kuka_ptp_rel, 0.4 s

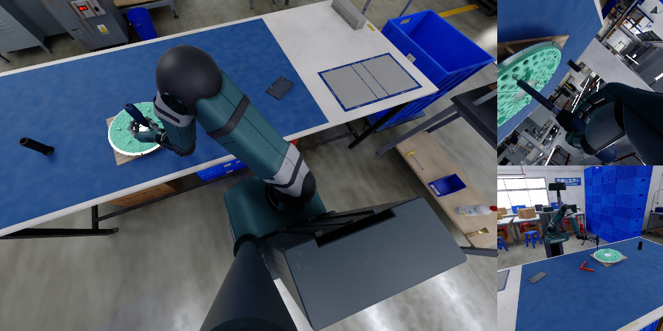R joints -46 37 124 -67 -88, 513 423 164, 98 16 -8, -16 99 -1, 24, tips 16 29 123, 21 68 125, 4 68 125. Torso joints 550. Base. Camera -7 155 716, 34 -12 -93, -33 -95 0

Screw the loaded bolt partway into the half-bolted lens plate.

PTP_REL {A1 0.05, A2 -0.15, A3 0.21, A4 -0.06, A5 0.00}
GRIP(9.1)
